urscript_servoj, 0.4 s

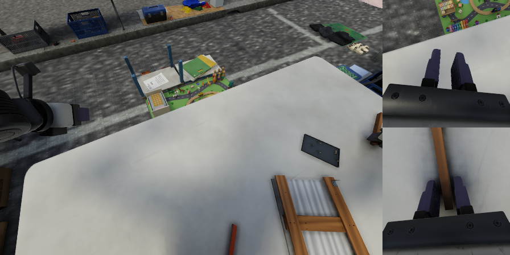R joints 45 76 -51 46 81 -49 10, 451 -857 21, 40 -35 -85, -66 -75 0, 26. L joints 96 76 -76 135 75 -85 58, 435 331 249, 57 0 -82, 0 -100 -1, 21. Torso joints 193. Base. Head 0 62. Camera 224 0 563, 47 0 -88, 0 -100 0
servoj([0.7860, 1.3342, -0.8826, 0.8020, 1.4135, -0.8466, 0.1759]) # right
rq_move(186) # right
servoj([1.6827, 1.3341, -1.3348, 2.3612, 1.3113, -1.4786, 1.0210]) # left
rq_move(198) # left
set_torso([0.193])
set_base([0.000, 0.000, 0.0000])
set_head([-0.0009, 1.0826])

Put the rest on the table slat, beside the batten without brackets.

servoj([0.7826, 1.3327, -0.8830, 0.8020, 1.4136, -0.8431, 0.1784]) # right
rq_move(255) # right
servoj([1.6829, 1.3348, -1.3346, 2.3610, 1.3117, -1.4786, 1.0201]) # left
set_base([0.000, 0.000, -0.0002])
set_head([-0.0037, 1.0817])
